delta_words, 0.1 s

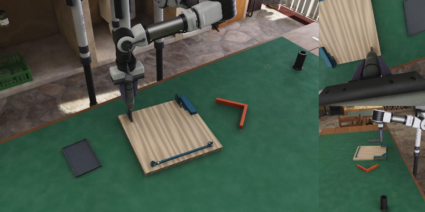R -111 743 886, 1 100 -1, -92 0 -39, 35. Base. Camera 896, 0 67 74, 100 0 0

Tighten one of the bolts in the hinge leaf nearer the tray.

R down 7 away 1 tipaway 0 close 35 B500500500
